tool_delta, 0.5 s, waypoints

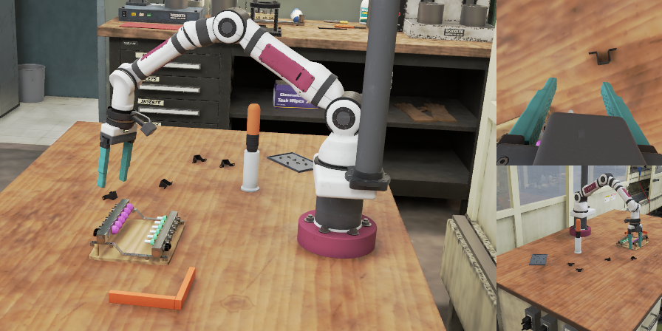R -292 584 1616, -14 99 3, 56 5 83, 60. Camera 652, 1 31 95, 100 -5 0

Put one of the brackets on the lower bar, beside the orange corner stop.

R526538525498505471500
